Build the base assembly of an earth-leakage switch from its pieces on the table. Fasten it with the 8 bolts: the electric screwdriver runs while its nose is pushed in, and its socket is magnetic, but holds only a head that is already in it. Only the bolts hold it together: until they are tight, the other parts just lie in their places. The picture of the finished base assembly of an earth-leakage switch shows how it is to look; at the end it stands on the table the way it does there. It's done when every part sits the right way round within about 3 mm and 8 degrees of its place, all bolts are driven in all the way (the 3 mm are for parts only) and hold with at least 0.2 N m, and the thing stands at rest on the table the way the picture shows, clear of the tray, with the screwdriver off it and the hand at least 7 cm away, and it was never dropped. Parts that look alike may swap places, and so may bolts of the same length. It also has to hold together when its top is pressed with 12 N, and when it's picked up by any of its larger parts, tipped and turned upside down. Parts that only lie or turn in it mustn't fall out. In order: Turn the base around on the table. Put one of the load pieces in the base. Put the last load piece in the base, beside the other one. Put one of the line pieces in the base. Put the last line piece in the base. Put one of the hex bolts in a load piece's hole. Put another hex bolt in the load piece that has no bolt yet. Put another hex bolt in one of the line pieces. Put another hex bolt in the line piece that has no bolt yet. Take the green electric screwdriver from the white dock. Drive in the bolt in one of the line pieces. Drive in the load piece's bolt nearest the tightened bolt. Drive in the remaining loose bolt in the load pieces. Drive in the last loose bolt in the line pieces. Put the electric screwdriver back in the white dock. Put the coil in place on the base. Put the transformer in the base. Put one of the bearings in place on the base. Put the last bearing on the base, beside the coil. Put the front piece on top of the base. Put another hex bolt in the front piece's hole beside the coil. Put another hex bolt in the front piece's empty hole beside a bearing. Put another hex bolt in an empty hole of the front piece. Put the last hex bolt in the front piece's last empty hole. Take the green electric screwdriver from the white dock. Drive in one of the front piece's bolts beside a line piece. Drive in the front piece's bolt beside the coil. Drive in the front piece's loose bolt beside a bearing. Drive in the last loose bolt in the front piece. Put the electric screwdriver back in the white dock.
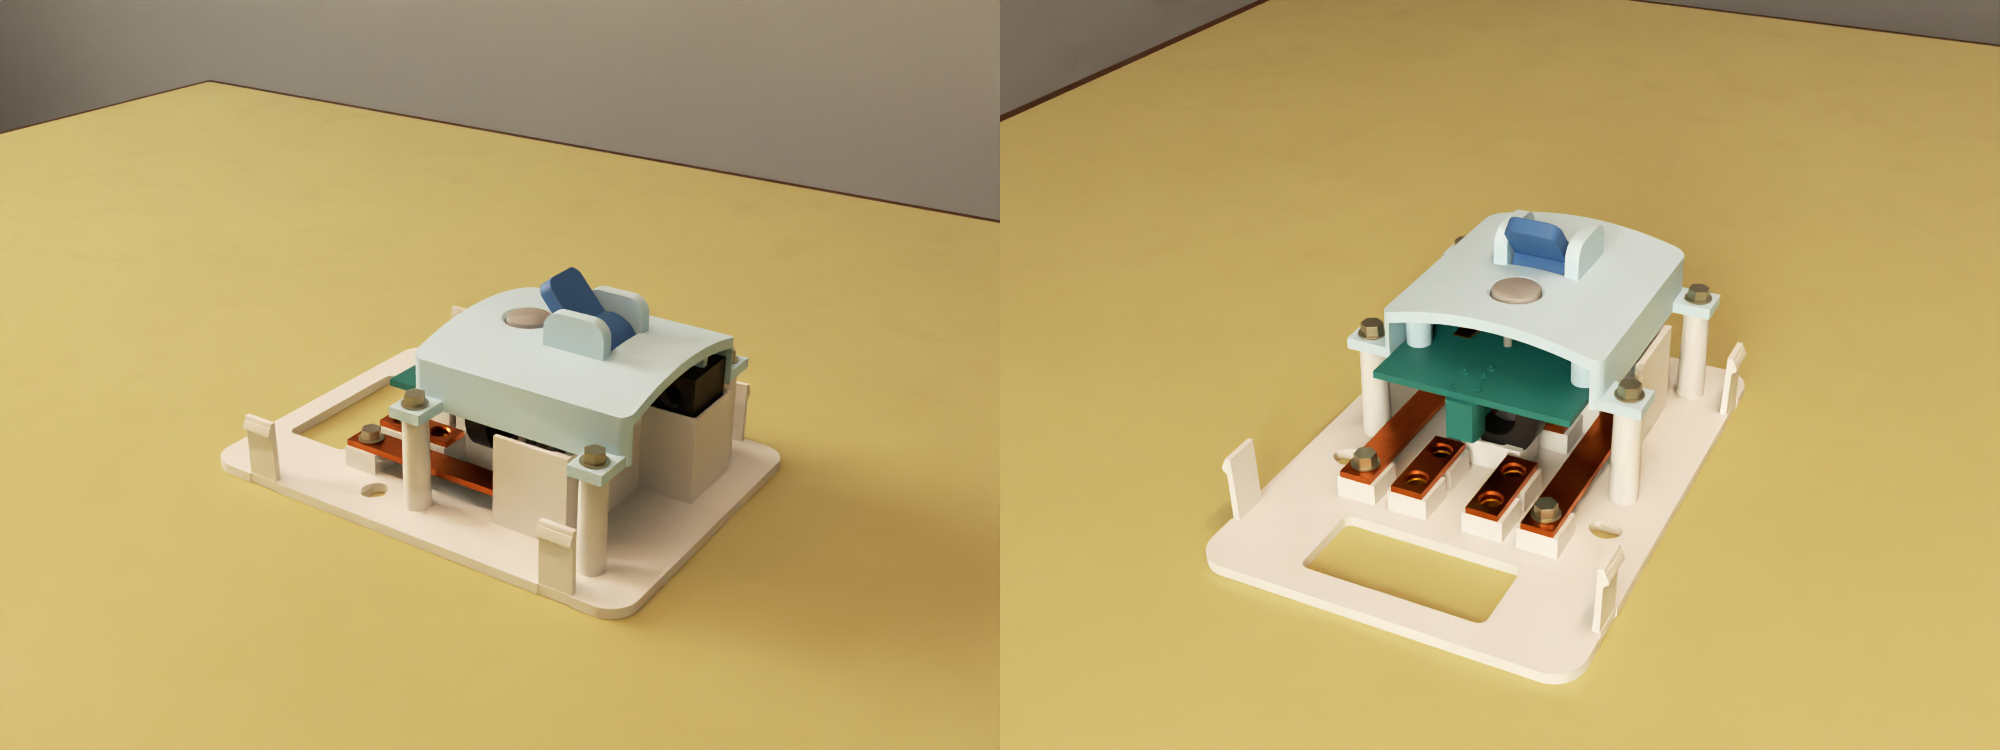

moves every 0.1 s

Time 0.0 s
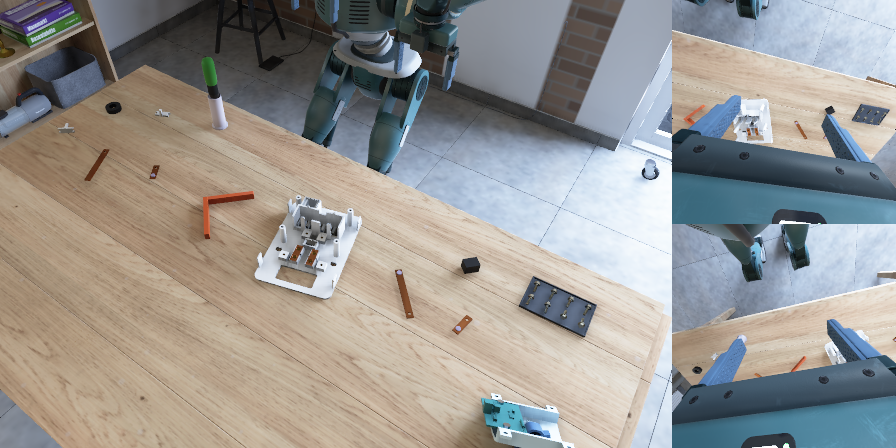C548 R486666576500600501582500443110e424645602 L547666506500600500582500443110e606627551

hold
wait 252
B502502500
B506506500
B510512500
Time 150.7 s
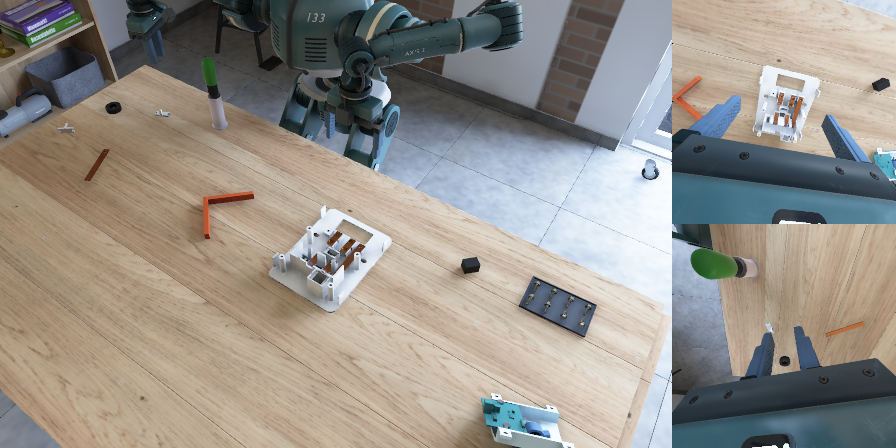C548 R381693567501600500472501404028e364661636 L510692480500600500582500443110e582633502

R489511494500508500500
R484516490500513500500
R478523487500518500500
R473528484499522500500
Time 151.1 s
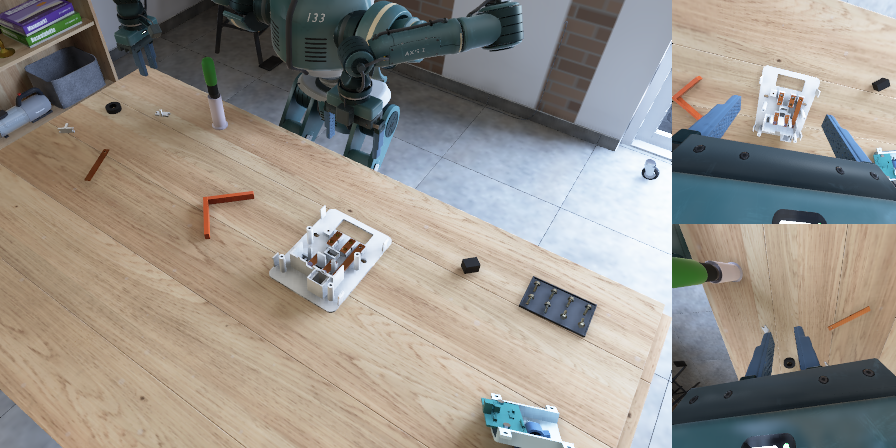C548 R374701562501600500453501412028e364663635 L510692480500600500582500443110e582633502

R470532482499524500500
R468532481499525501500
R468533481500525501500
R468533481499526500500
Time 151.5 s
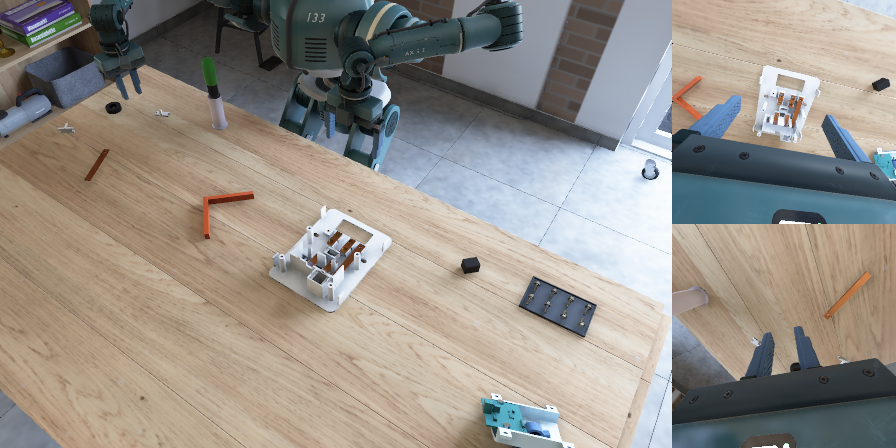C548 R360715554501600500424501435028e362666630 L510692480500600500582500443110e582633502

R469533480499526500500
R469532480499526500500
R469532480499526501500e497504478
R468533481499526501500
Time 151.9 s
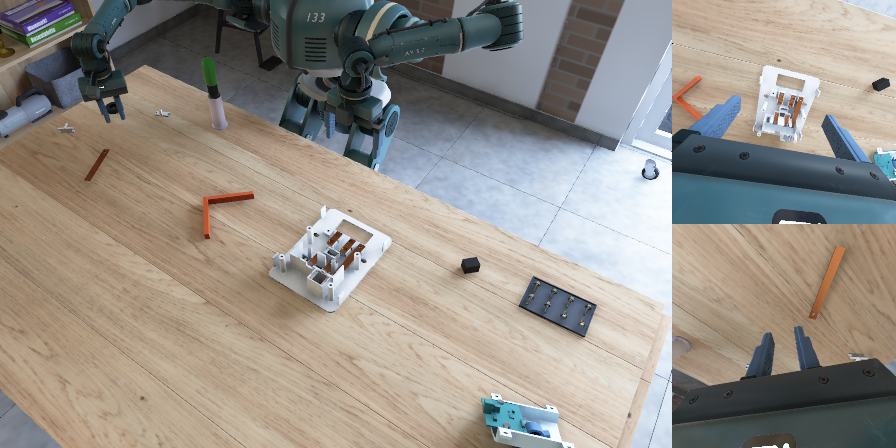C548 R347728546501600499405500468028e361669622 L510692480500600500582500443110e582633502

R468532481499525500500
R469532482499524500500
R473527483499521500500
R478522486499518501500
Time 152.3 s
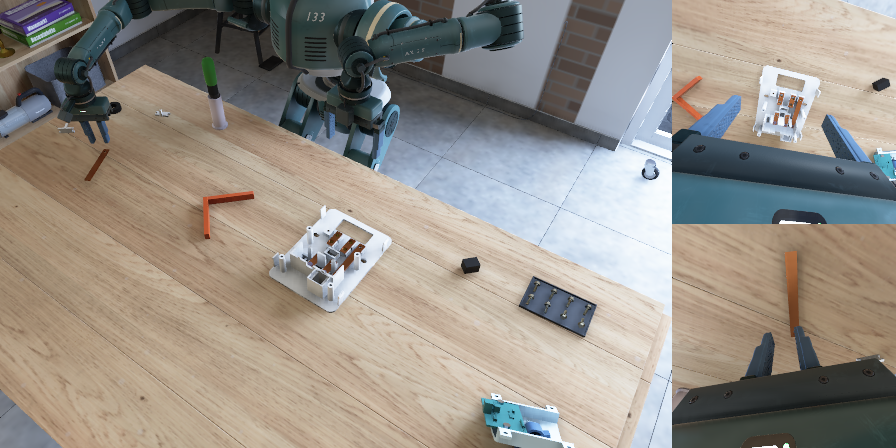C548 R335741539501600498400501500028e361673610 L510692480500600500582500443110e582633502

R485515489499513501500
R491509493500508500500
R495504497
hold
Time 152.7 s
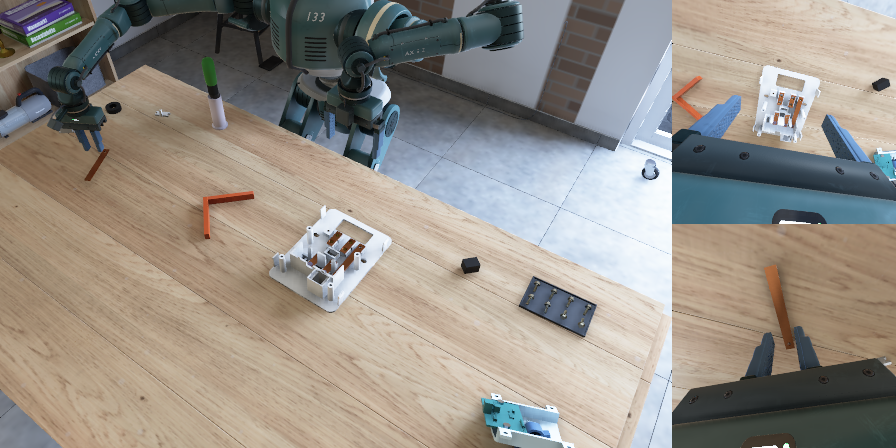C548 R332745536501600498401501511028e361675605 L510692480500600500582500443110e582633502

R500500500499500501500
hold
hold
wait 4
R500502499
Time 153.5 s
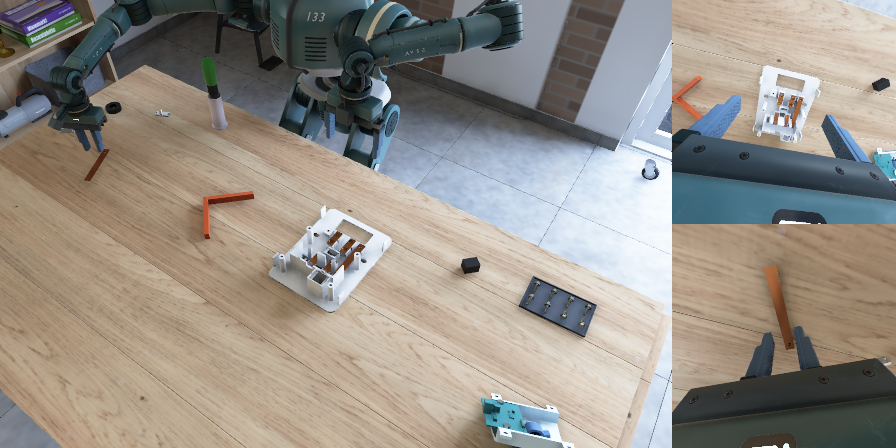C548 R332745536500600497401500511028e361675605 L510692480500600500582500443110e582633502

R500504499
R500509499
R499513499
R499515499501500499500
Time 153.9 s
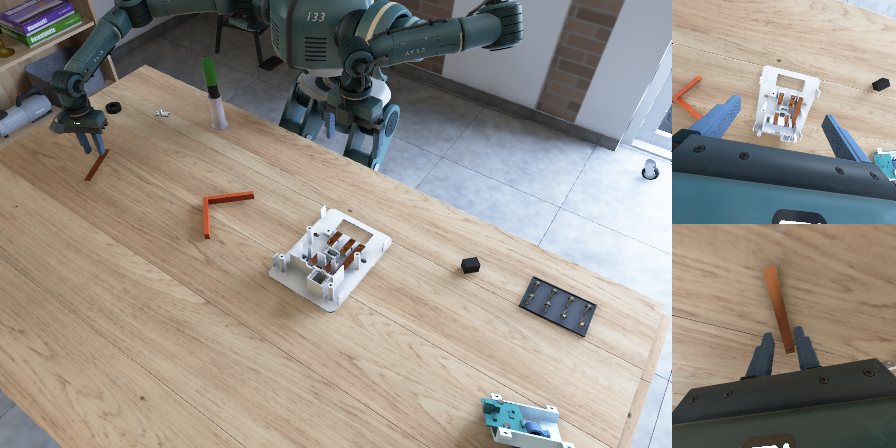C548 R331748536500600497401500511028e361677604 L510692480500600500582500443110e582633502

R500515499
R500513499500500500500
R500511499
R500509499
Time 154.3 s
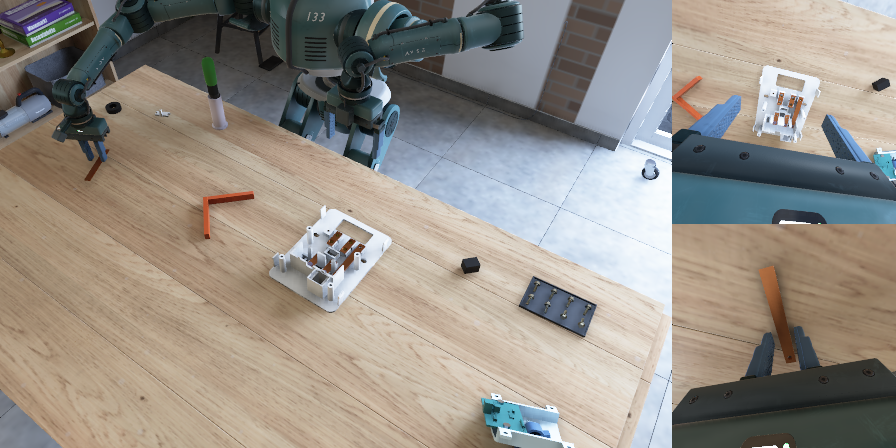C548 R331754536501600498401501511028e362679602 L510692480500600500582500443110e582633502

R500506499
R500503500
hold
R500500500500500500472
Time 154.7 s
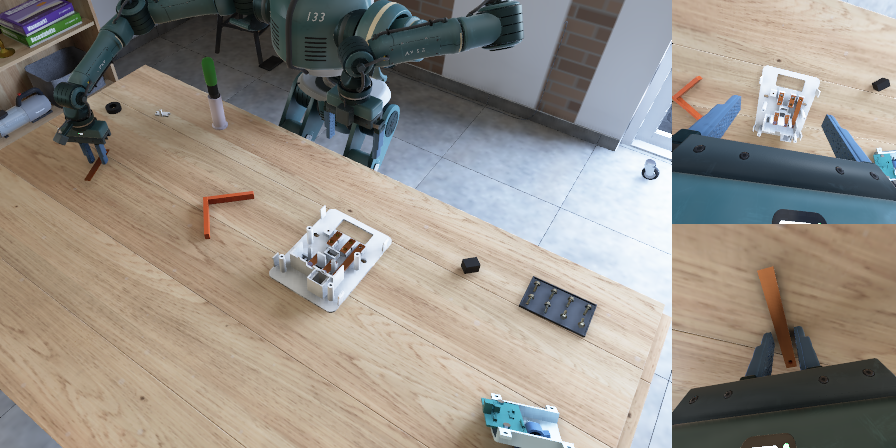C548 R331755535501600498401501511028e362680602 L510692480500600500582500443110e582633502

hold
hold
hold
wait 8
R500499500
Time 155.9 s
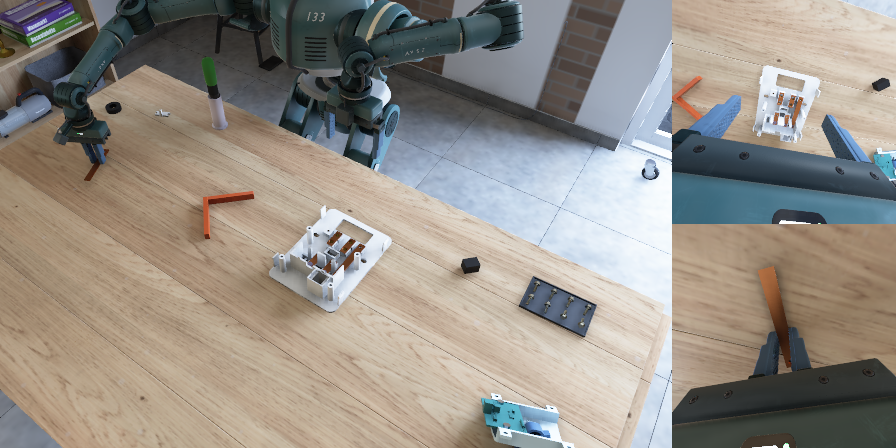C548 R331755535501600498401501511015e362680602 L510692480500600500582500443110e582633502

R500497500
R500492500
R500486500
R500481500
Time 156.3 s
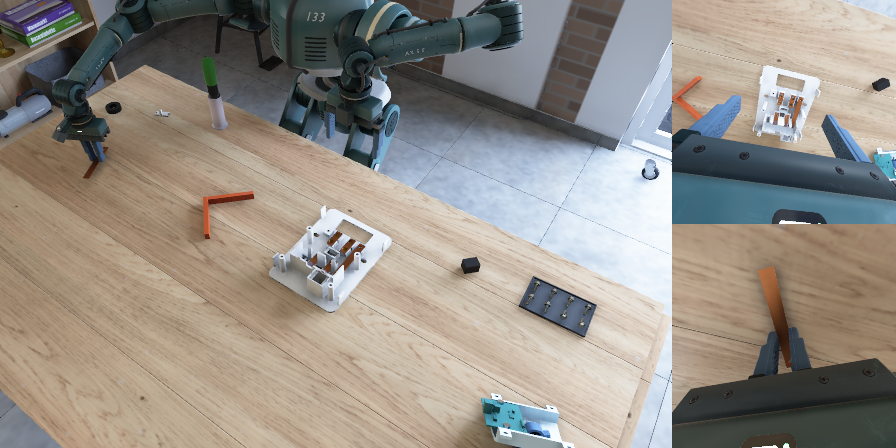C548 R331752535501600498401501511015e362679603 L510692480500600500582500443110e582633502

R500479500
R500483501
R500487500
R500493500
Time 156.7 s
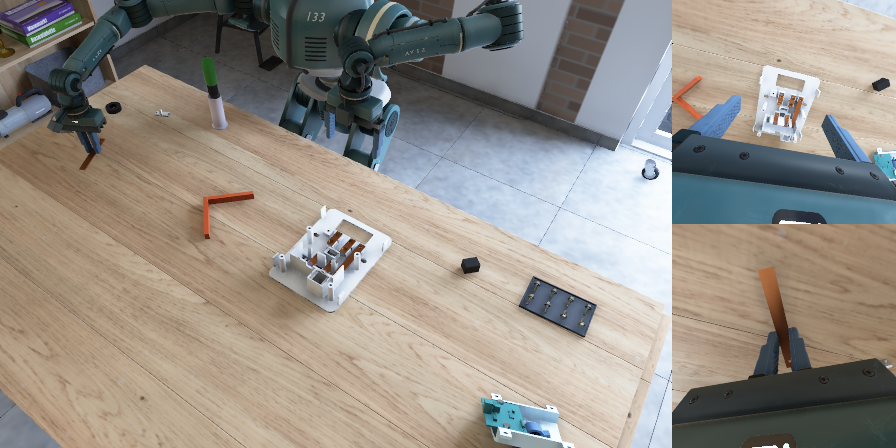C548 R331745536501600498401501511015e361676604 L510692480500600500582500443110e582633502

hold
R500499500
hold
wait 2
B500497500
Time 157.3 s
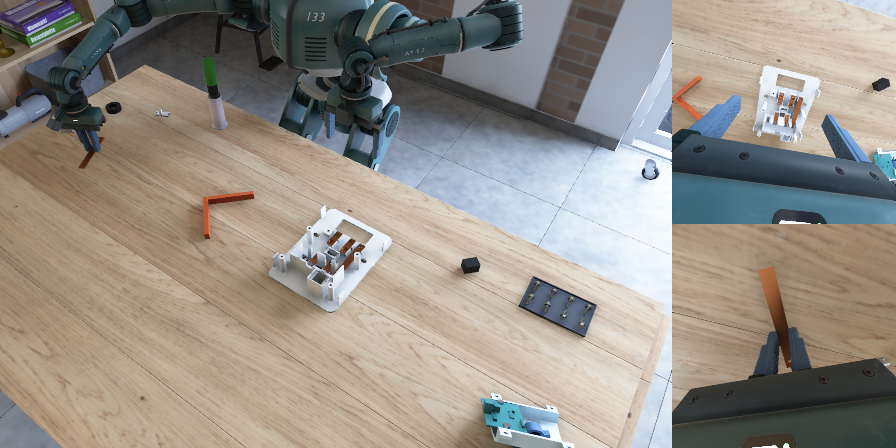C548 R331744536501600498401501511015e361675604 L510692480500600500582500443110e582633502

B500492500
B500486500
B500479500
B500473500
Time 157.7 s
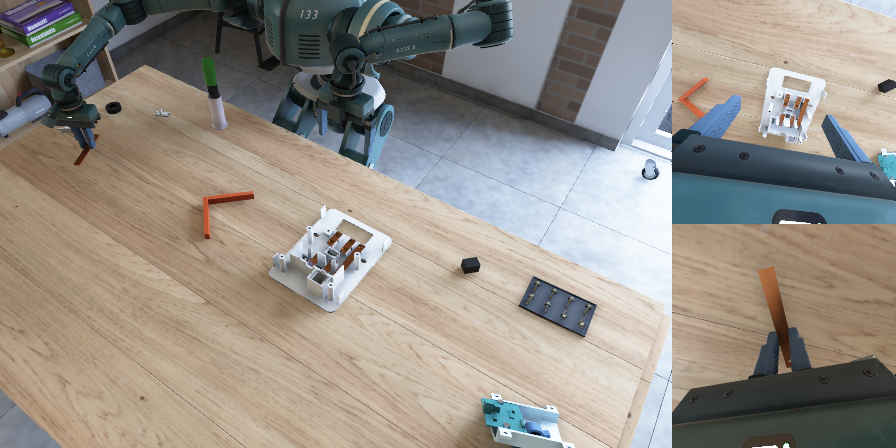C548 R326744539501600498401501511015e357675607 L505692483500600500582500443110e577633505

B500469500
B500467500
B500465500
B500465500
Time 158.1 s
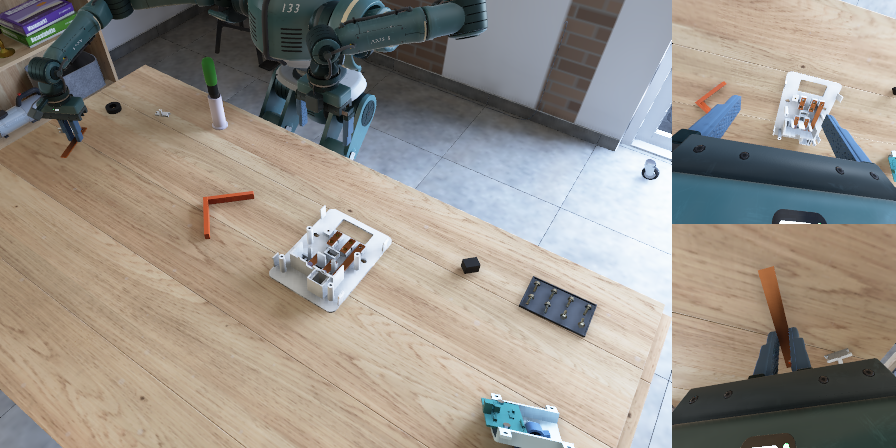C548 R314744547501600498401501511015e345675615 L493692492500600500582500443110e566633513

B500466500
B500468500
B500472500
B500477500
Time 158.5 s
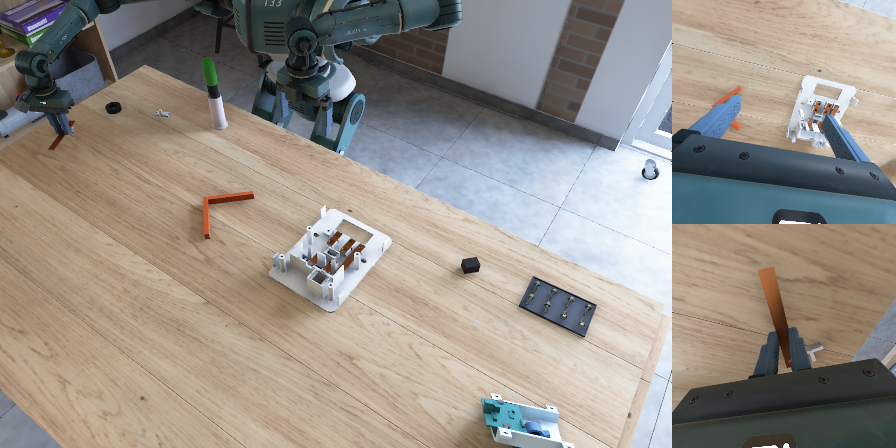C548 R303744555501600498401501511015e334676623 L482692499500600500582500443110e555633520

B500483500
B500489500
hold
hold
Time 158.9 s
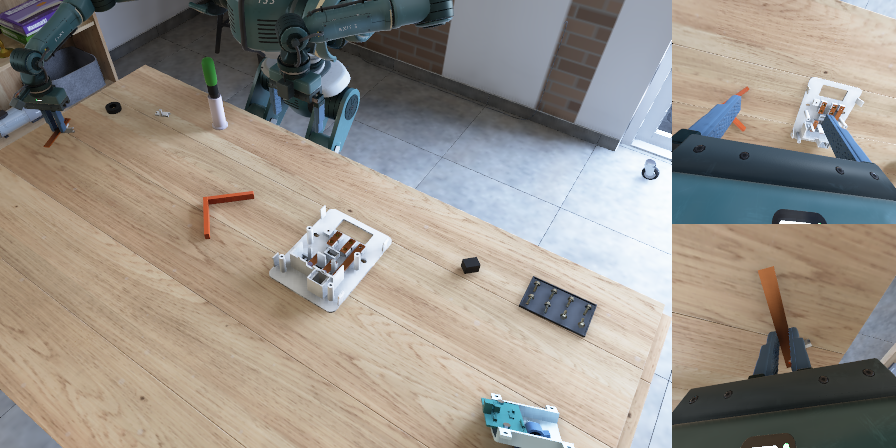C548 R300744557501600498401501511015e330676626 L479692501500600500582500443110e550633523

hold
hold
hold
hold
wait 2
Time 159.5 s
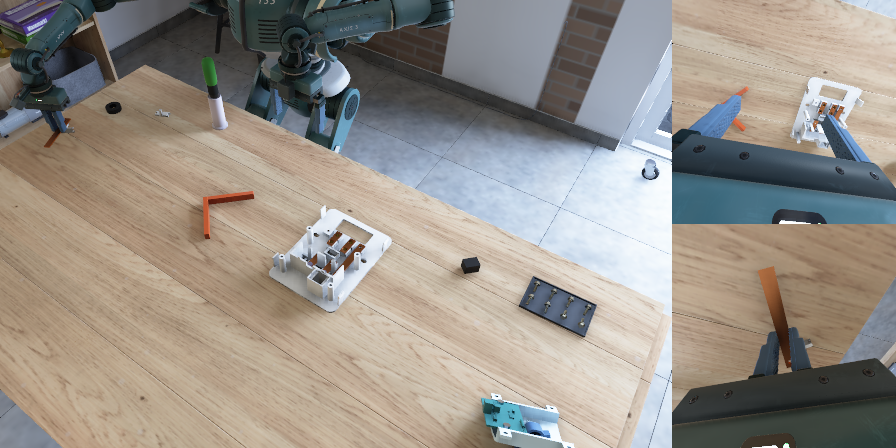C548 R300744557501600498401501511015e330675625 L479692501500600500582500443110e550633523

hold
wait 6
R501499500500501499500 L499500501500500501460
R504497499500502498500 L496499502500501503460
R510493497500505496500 L490498504501503507460
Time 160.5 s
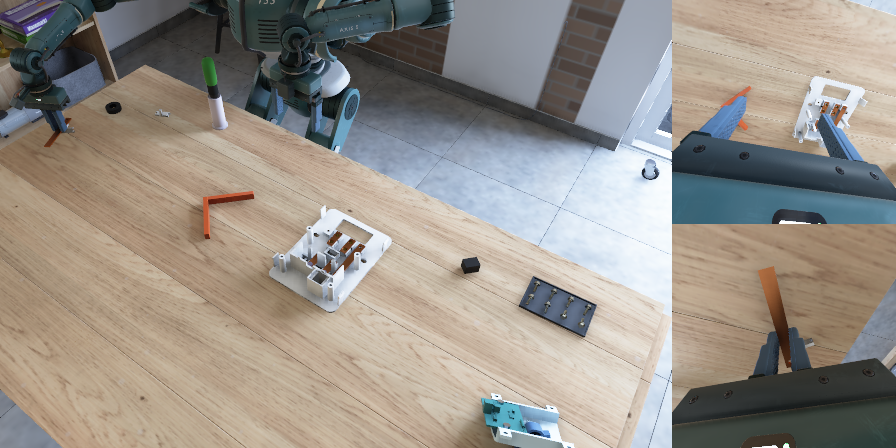C548 R301744557503600498401503513015e330675625 L478692502497600500582503442092e551633523

R518488495500510493500 L482496507502505512460
R525484494500514490500 L474495511502506517460
R532479492500518486500 L466493515502508522460
R537476491501521484500 L461491518501510526460
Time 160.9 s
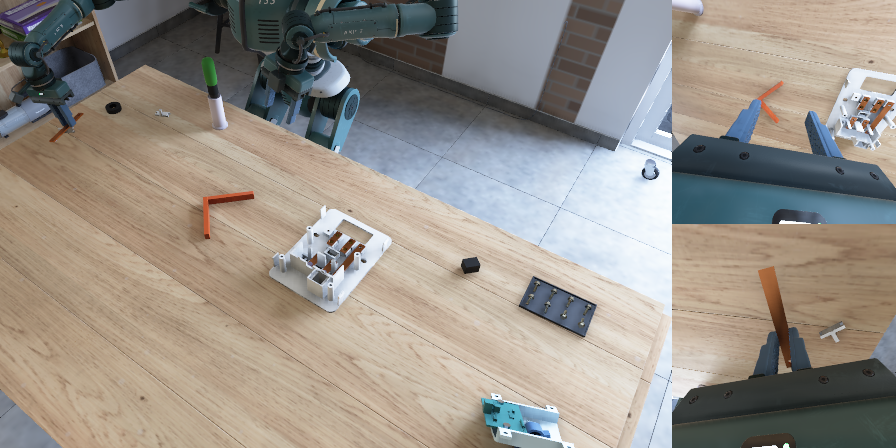C548 R313736554518598496408519535015e330674626 L465690507470595504572525435056e554639522

R540473489502522482500 L459490519501510528467
R540473489504522481500 L458489519500510529500
R540472489505521481500 L458489518499509530500
R540472489506521481500 L458488518498508530500
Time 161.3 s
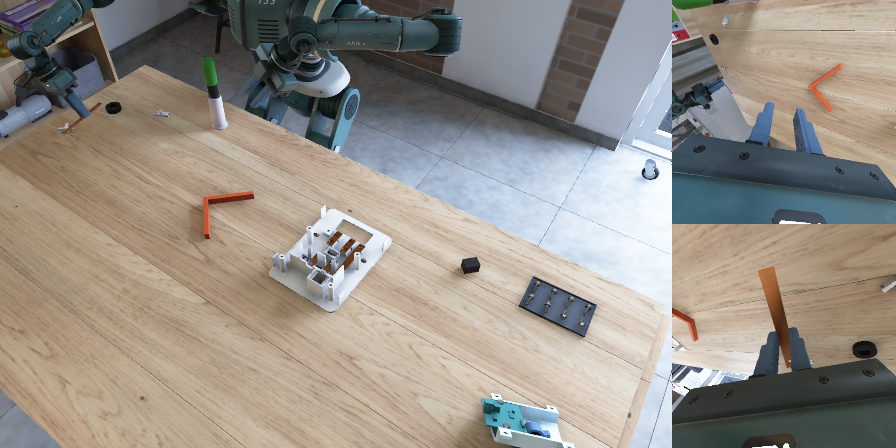C548 R330724550542590492431537563015e330673625 L448685514435575509546549426028e557648521

R541471489508521481500 L459488519497508530500
R540471488509520481500 L460487519496507530500
R540472489510519481500 L461486518496506531500
R539472489511518480500e500496497 L461486518496505530500
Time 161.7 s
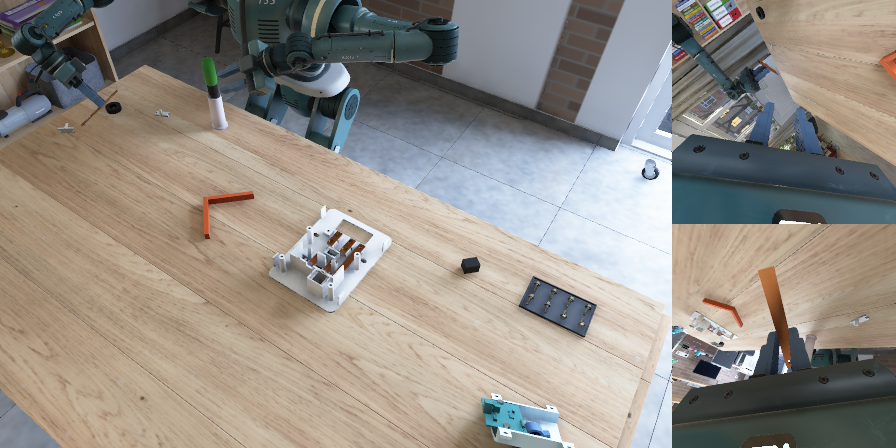C548 R347712545563577489464541584015e330672624 L431680522410542514515558420028e555651518

R539471489513517480500 L463486518495504530500
R539470489514516480500 L466487517495503528500e471498476
R540469489514515480500 L472488514495502524500
R539470489515514480500 L478491513496502518500
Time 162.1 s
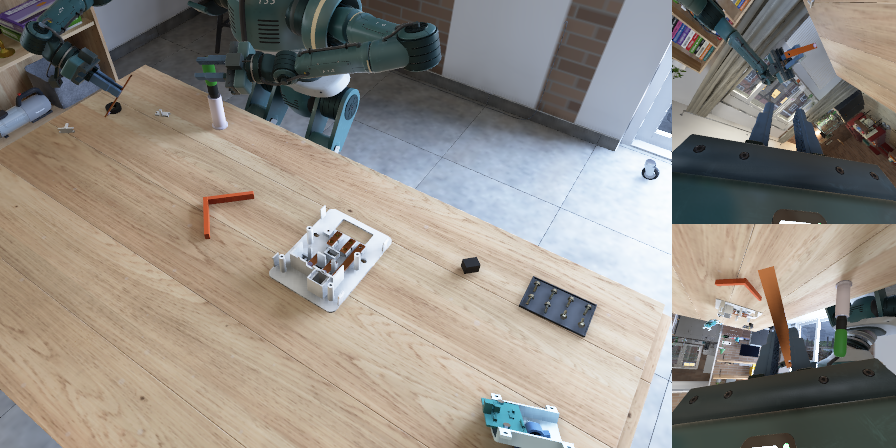C548 R364699541580559487495528596015e330670622 L418674528402508516491552415028e544649509

R538471490516513480500 L486495509498501512500
R538470489517512479500 L493497505499500508500
R539470489518511479500
R538470489519509479500 L499500501
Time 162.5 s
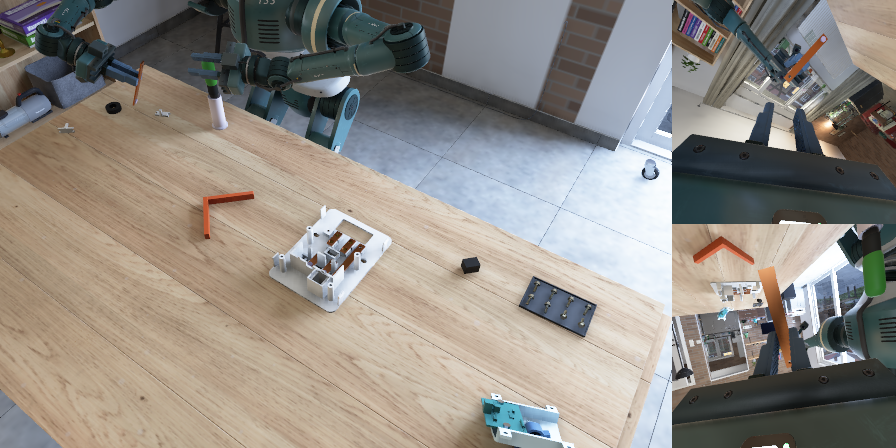C548 R381687536592537485516500599015e331671619 L415673530401499516486550414028e537647505

R537470490519508479500
R537471490519506480500
R536472490519505480500
R533473490518504481500
